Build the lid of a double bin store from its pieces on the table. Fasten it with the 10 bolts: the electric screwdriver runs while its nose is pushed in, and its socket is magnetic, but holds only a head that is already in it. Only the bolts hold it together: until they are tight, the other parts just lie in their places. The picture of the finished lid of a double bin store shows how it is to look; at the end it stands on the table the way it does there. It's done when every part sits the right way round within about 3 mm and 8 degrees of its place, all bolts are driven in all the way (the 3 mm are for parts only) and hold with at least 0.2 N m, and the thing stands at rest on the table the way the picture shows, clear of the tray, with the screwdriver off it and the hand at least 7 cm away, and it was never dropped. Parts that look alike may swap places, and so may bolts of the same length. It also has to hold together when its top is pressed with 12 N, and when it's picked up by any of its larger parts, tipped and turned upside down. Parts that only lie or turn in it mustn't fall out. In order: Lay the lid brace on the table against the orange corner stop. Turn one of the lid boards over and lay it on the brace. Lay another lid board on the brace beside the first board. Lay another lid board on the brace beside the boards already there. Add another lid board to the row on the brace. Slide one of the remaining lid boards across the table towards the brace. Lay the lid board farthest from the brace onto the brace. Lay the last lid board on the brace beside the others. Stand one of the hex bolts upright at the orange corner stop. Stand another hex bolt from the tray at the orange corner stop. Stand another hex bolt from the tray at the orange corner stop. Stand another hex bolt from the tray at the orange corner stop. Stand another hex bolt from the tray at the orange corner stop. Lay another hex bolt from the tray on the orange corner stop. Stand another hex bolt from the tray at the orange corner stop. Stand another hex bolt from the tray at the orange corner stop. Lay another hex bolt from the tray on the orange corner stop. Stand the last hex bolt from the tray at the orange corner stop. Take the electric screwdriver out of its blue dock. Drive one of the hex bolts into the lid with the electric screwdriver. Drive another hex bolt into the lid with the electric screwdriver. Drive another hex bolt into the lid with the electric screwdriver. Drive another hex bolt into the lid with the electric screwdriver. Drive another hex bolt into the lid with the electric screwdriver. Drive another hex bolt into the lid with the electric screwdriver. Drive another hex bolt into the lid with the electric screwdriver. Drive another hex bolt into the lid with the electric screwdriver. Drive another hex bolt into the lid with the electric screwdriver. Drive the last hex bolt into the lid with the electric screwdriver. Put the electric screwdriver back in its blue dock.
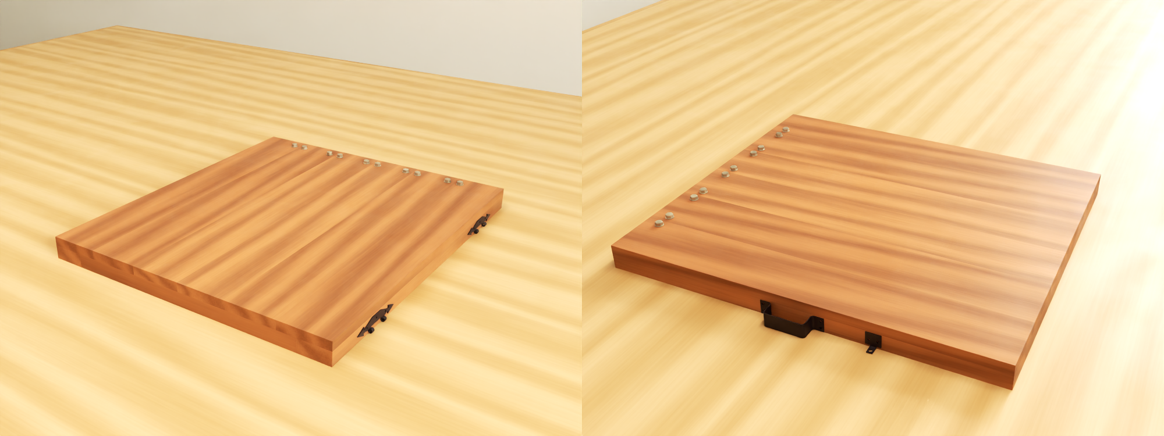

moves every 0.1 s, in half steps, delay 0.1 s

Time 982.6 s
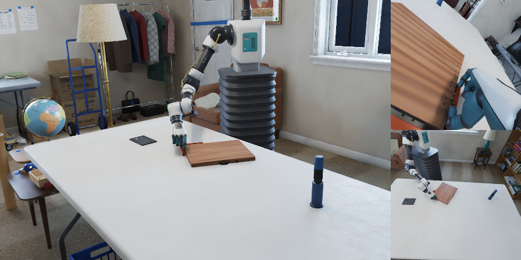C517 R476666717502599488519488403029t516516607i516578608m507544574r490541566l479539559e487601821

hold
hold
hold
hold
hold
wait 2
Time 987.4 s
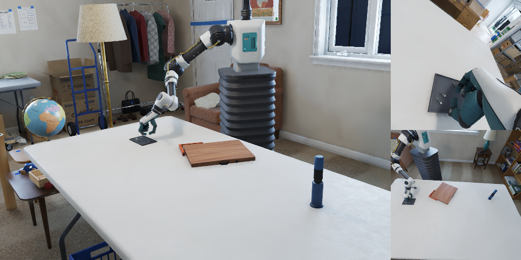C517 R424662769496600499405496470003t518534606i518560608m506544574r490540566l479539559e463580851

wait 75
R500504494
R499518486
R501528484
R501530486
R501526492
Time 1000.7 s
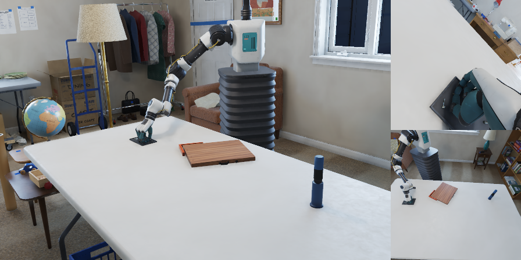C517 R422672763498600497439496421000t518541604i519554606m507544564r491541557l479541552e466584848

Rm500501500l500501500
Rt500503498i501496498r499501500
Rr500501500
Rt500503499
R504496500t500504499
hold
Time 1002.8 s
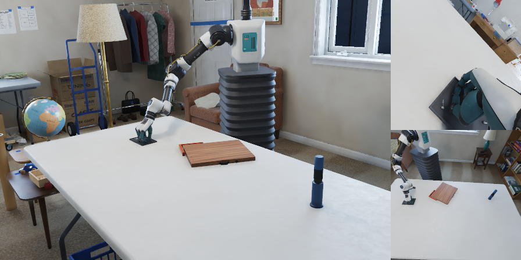C517 R421670763498600497439496421000t518541606i520554607m507545563r490543556l478542551e465583849

R502476500
R504470498
R510466493
R519460485
R534458470502504500500
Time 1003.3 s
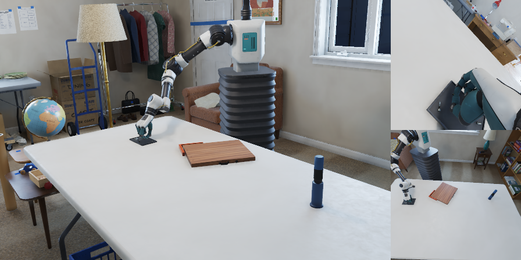C517 R423663761498600496439496421000t518541606i520554607m507545563r490543556l478542551e460576850

R551460457502512500500i500495497
R564464442500520500500
R574472433500526500500
R577478429500528500500
R579484429502532500500
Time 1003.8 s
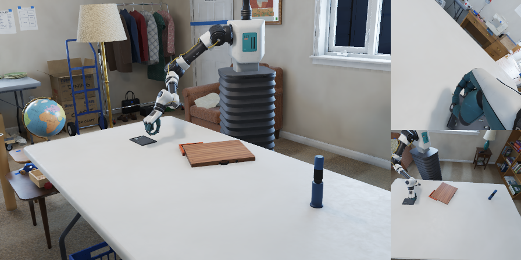C517 R438656747497600497426496433000t518541606i519553607m507545563r490543556l478542551e467587843

R579488427502532502500
R579492427502534502500
R577496427500532500500
R575500429500532500500
R572504435500530500500
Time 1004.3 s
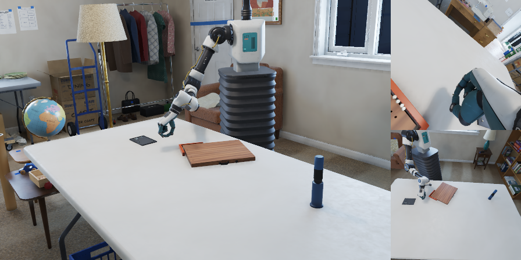C517 R457655729497600499410497456000t518541606i519553607m507545563r490543556l478542551e494605821

R566504441500528502500
R561506448500524502500
R555508452500522500500
R547512459500518500500i501496497
R538512467500514500500
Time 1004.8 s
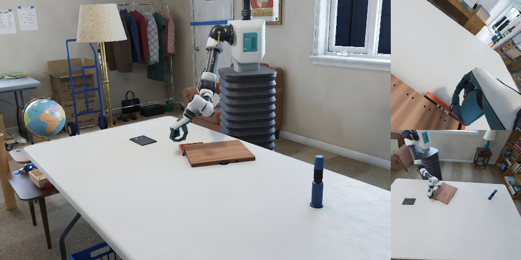C517 R472657716497600500403497476000t518541606i519553607m507545563r490543556l478542551e513604802

R532512476500508500500
R525512482500506500500
R515512491
R508508495
R502502500
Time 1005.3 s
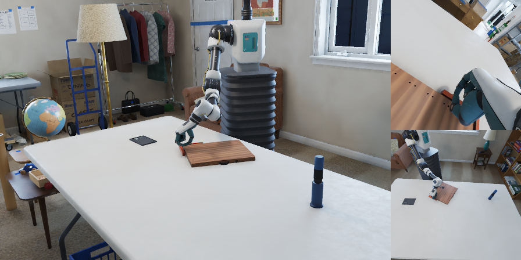C517 R477661712497600500402497481000t518541606i519553607m507545563r490543556l478542551e518601795

hold
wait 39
R502498502
R502506502
R502514502t500504498
R502518502t500503498i500497498
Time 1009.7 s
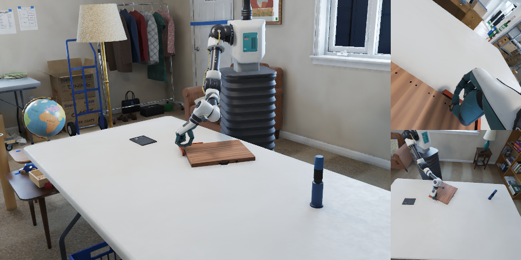C517 R477663712497600500402497480000t518541606i519553607m507545563r490543556l478542551e519601795

R502516500498502502500
R502510500
R502506500
hold
hold
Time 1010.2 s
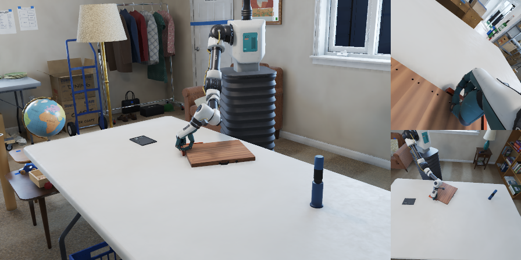C517 R477667711496600500402496481000t518541605i519553607m507545563r490543556l478542551e520600794

R502496502
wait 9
Rt500502499i500498499
Rt500501500i500499500
Rt500499500i500501500
Rt500498500i500502500
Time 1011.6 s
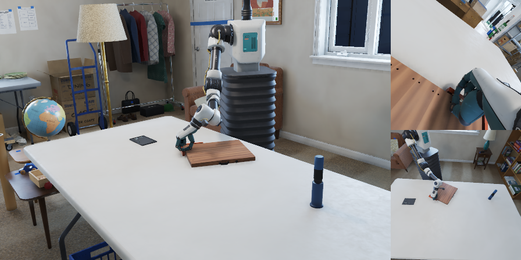C517 R477667711496600499402496481000t518540606i519553607m507545563r490543556l478542551e520600794

hold
R504496504m500499503r500498502l500499502
R506496504i500501500m500499507r500498504l500499503
Rt500499501i500501501m500499508r500498507l501497504
Rm500499507r500500505l501499505
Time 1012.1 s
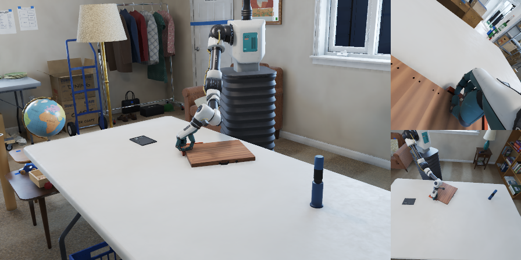C517 R478667711496600499402496481000t518539606i519556607m507543569r490541560l478540553e520601794

R494496500t499499501m500500505r500500503
R488496499r500500502l500500502
Rr500500502l500500502
hold
Rr500500502l500500502
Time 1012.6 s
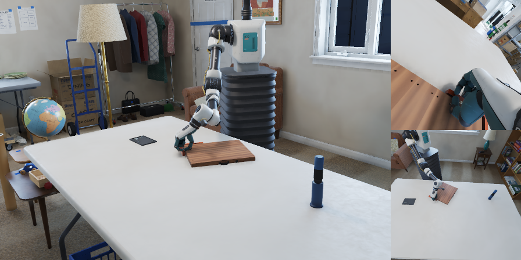C517 R476667711496600499402496481000t517538607i519556608m507543574r490541564l479539558e519600793

Rm500500501
Rr500499501
Rr500499501
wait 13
Rt500498500i499502500
R502494502
R502490502
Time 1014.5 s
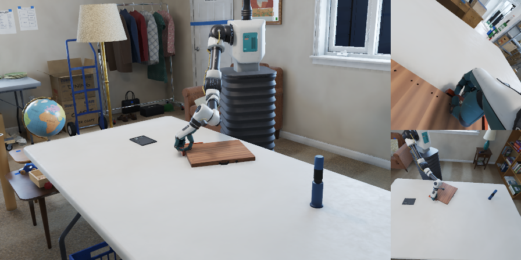C517 R476667711496600499402496481000t517537607i519557608m507543574r490540566l478539559e519600793

R502484502
R502480502
R502476502
R500474504
R493472511
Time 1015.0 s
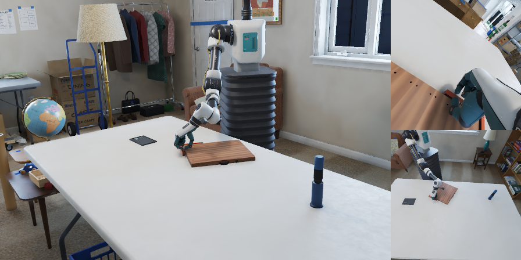C517 R477663711496600499402496481000t517536607i518558608m507543574r490540566l478539559e518601795

R481470521
R468472536500504500500
R455474549500508500500t501497500i500503500
R442480564500514500500
R435484570500516500500t500498500
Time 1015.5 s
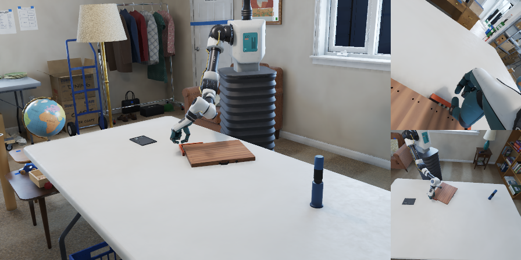C517 R469657719496600499401496485002t518534607i518559608m507543574r490540566l478539559e510604804

R433488571500518500500
R430490569500520500500
R429492571502522500500
R427494575502522500500
R429494577500522500500
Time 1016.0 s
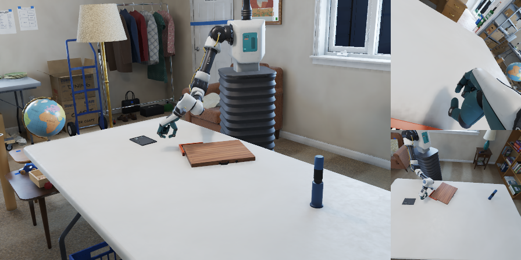C517 R451656736496600500400496502004t517533607i518561608m507543574r490540566l478539559e494603816

R429496575500522500500
R429500573500522500500
R431502571502520500500
R434504566502520500500
R440502562500518500500
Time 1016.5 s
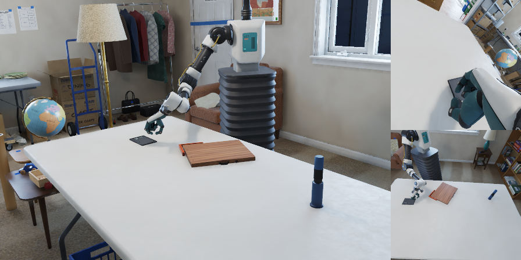C517 R432656755496600501402496520004t517533607i518561608m507543574r490540566l478539559e479597828

R446502558500516500500
R451504551500514500500
R457506543500512502500
R464508536500510502500
R474510530
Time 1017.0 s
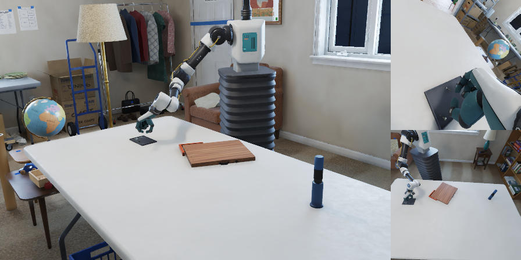C517 R419658767496600501406496533004t517533607i518561608m507543574r490540566l478539559e471590834

R479512521500504500500
R489512513
R494508506
R500504502
hold
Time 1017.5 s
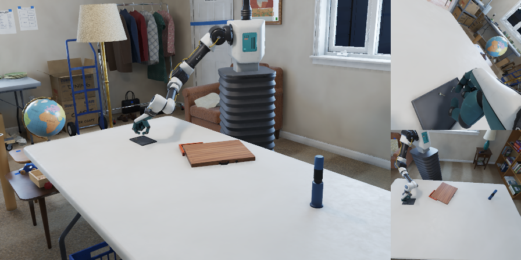C517 R415662771496600501406496535004t517533607i518561608m507543574r490540566l478539559e471590834

hold
hold
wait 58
R502496498
R499504492
R495514486
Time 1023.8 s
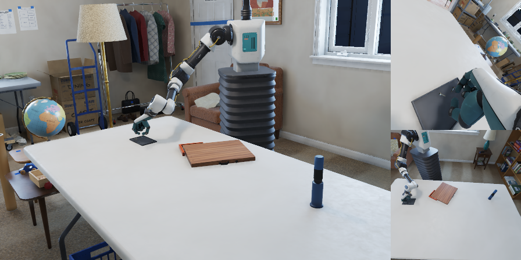C517 R415662771496600501406496535004t517533607i518561608m507543574r490540566l478539559e472591833

R493524484
R491528485
R493526488
R498522494
R500516500
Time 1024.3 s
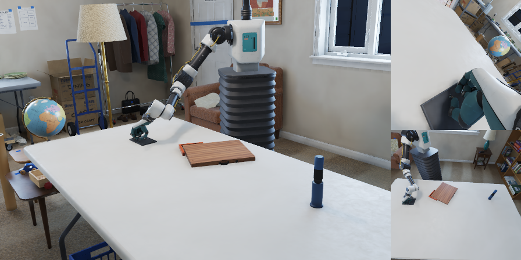C517 R413669767497600501406496535004t517533607i518561608m507543574r490540566l478539559e478595825

R502512502
hold
hold
hold
Rt500499500
hold
Ri499500500
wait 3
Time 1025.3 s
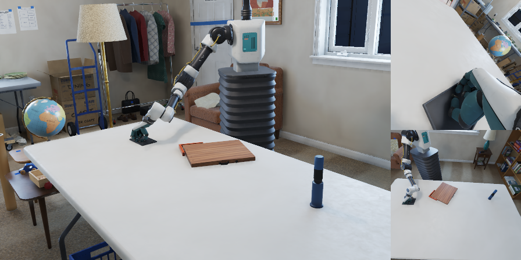C517 R413671768496600501406496535003t518533606i518560608m507543574r490540566l478539559e479596824

Rt501499501
hold
Rt501500501i500499500
R502498500t500501500
Rt500504499i501496499m500500498r500500498l501500499
Rt500506497i501494497m500500497r500500497l501500497
R502496500m500500497
Rt500504499m500500497r500500497
Ri500498500m500500497r500500497l500500498
Rt500502500m500500497r500500497l500500498
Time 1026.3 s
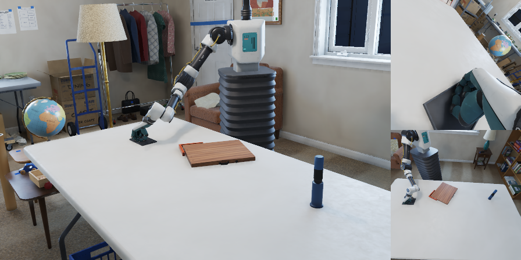C517 R413671767496600501406496535000t518540604i519555605m507543570r490540563l479539556e479596823

Ri500498500m500500497r500500497l500501498
Rt500503499i500497500m500500497r500500497l500501498
Rt500504499m500500497l500501498
Rm500500497r500501498l500501498
Rm500500497r500501498l500501498
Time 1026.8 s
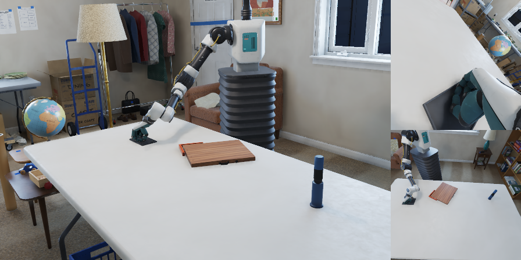C517 R413671767496600501406496535000t518540605i519553606m507544566r491540559l479540553e479595824

Rt500499501i499502502m500501498
Rt500498501m500500502r499501502l500500502
Rt500499500m499500505r499500504l500499504
Rt500503499i500497499m499500506r500500504
Rt501506498i501495498m500500502r500500501l500499501
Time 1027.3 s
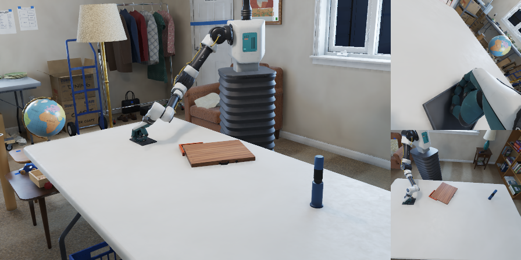C517 R413671767496600501406496535000t517539606i519555607m506544567r490541560l478541554e479596824

Rt501506498i501495497m500501498r500501498l500501498
Ri501495497m500500497
Rm500500497r500501497l501501498
Rt501503499i501496498m500500497l500500498
Rt500502499i500497498m500501499l500500499
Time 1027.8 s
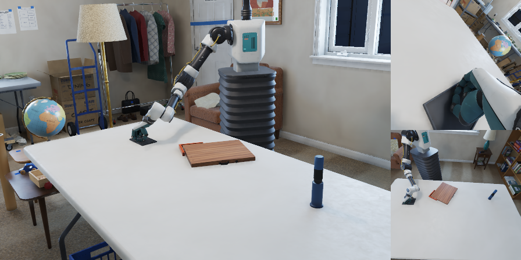C517 R413671767496600501406496535000t518541605i519554607m506544565r490542558l479541553e479596824

Rm500500501r500500501l500500501
hold
Rm500500502l501499501
Rr500500501l501499501
Rm500500501
hold
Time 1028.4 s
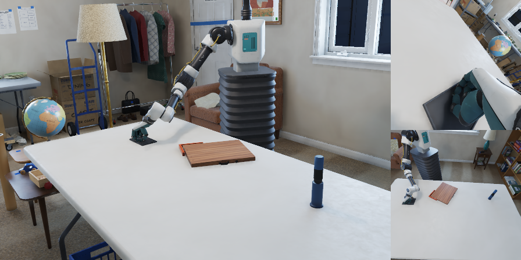C517 R413671767496600501406496535000t518541605i519554607m506544567r490542559l479540554e479596824

hold
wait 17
R502494500
R502490500
R502486500
R502480500
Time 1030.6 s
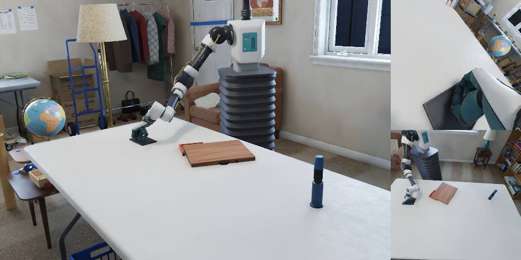C517 R413670767496600501406496535000t517541605i519554607m506544567r490542559l479540554e478595824

R502476500t501503499i501496499r500500499
R502474500t501504498i501496498m500500499l500501499
R508468497i501495498m500501498r500501498l500501498
R516462493t501505497i501495497r500501498
R531456484500496500500m500501498r500501498l500501498
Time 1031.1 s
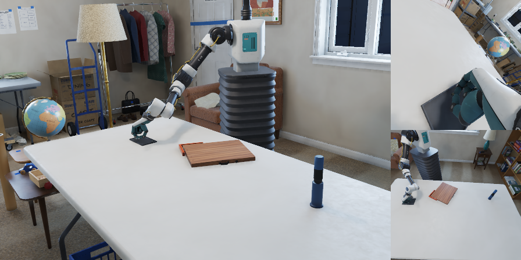C517 R414664767496600501406496535000t518541606i519553607m506545565r490543558l479541552e475593828

R546458471500492500500m500500498
R563462460500486500500
R575468451500482500500r499500499
R585474448500478500500
R587482448502478500500
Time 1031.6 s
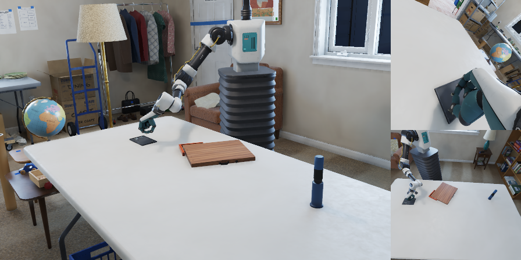C517 R429656757496600500403496523000t518541606i519553607m506545563r490543556l478542551e478596829

R591488446502476498500
R590492444500474498500
R588496442500474500500
R586500442500476500500t500506497
R582504442500476500500
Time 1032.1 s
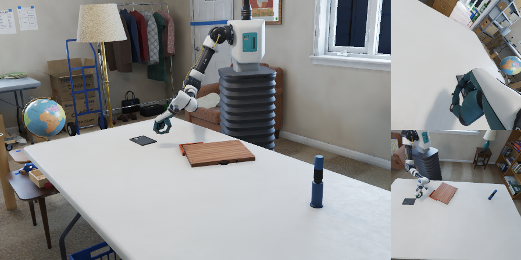C517 R451654743496600501400496502000t518541606i519553607m506545563r490543556l478542551e493604822

R577506449500478500500
R567508457498480500500
R562508462498484500500
R554510468500486500500
R546512473500488500500
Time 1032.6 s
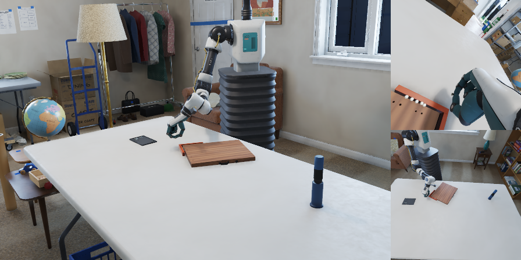C517 R468657732496600500401496486000t518541606i519553607m506545563r490543556l478542551e507608816

R535512480498492500500
R527514484498496500500
R517512491
R512510497
hold
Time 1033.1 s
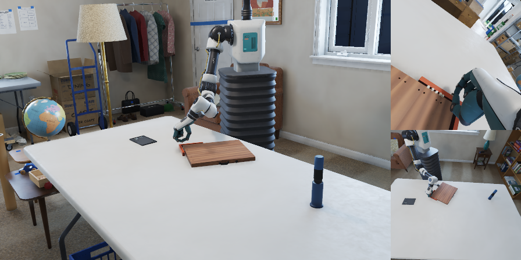C517 R474661728496600499402496482000t518541606i519553607m506545563r490543556l478542551e512609813

hold
hold
hold
hold
Rt501506497
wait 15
Ri500495498
hold
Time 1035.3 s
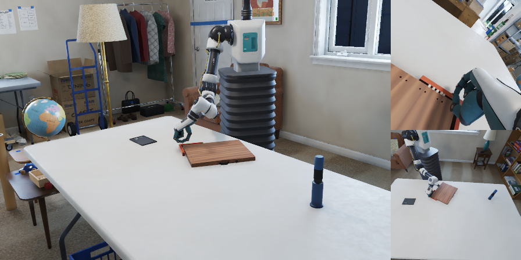C517 R474661728496600499402496482000t518541606i519553608m506545563r490543556l478542551e512609813

hold
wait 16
R502498500
R500506502i501496498
R500514504500498500500t501505497
R502516504
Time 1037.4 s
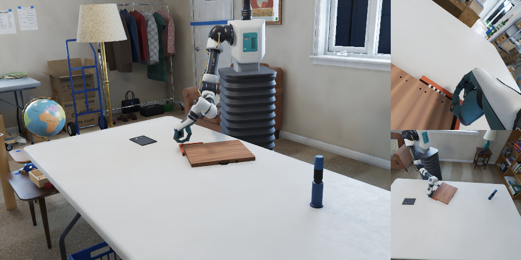C517 R474662728496600499402496482000t517541606i519553608m506545563r490543556l478542551e513609813

R504514504
R502510502i500497498
R500508504
hold
hold
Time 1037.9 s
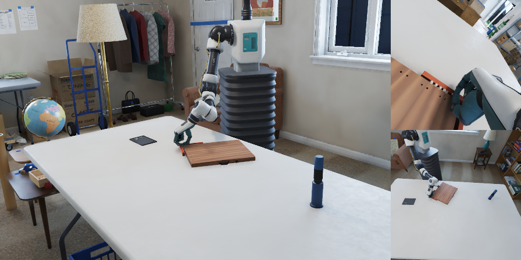C517 R474666729496600499402496481000t518541606i519553608m506545563r490543556l478542551e513609813

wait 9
Rt501504497
Rt500502499i500499500
Rt500499500i500501500
Rt500497500i500503500
hold
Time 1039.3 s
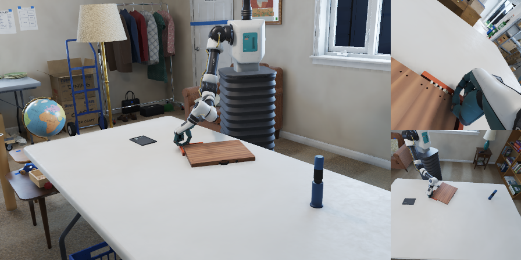C517 R474666729496600499402496481000t517540606i519554608m506545563r490543556l478542551e513609814

Rm500499503r500499502l500499501
Rm500500506r500499504l500500503
Rm500500506l500499503
Rm500500506r500499507l501498506
R504498502m500500502
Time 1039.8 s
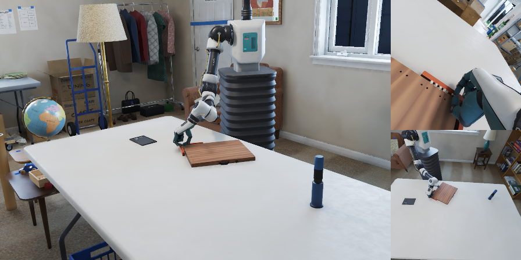C517 R474666729496600499402496481000t517538606i519557608m506544569r490541561l478541555e513609814

R506500502t500499501m500500502l500500503
R506500502m500500502r500500502l500500502
hold
R498496500m500500502
R492496499m500500502
